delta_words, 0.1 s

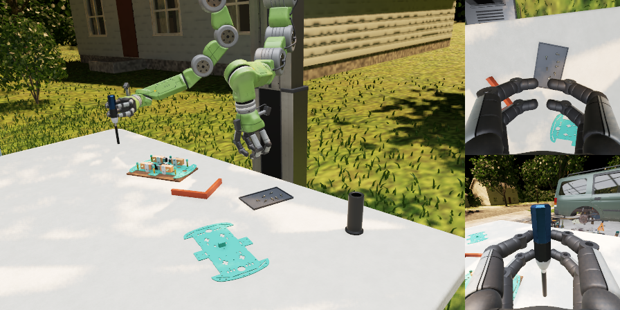R -495 325 1530, -27 1 -96, -96 1 27, 21, tips 18 -19 145, 18 18 144, -18 19 145, -18 -18 144. L 47 404 1130, 13 99 9, 60 0 -80, 12, tips 18 14 130, 18 -14 131, -18 -14 130, -18 14 130. Base. Camera 550, -2 33 94, 100 5 0

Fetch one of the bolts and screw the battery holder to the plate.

R right 0 close 15t500523490i499466482m499464480r499536479 L right 6 down 11 away 2 ccw 1t500500500i500500499m500500500r500500500 B500500500
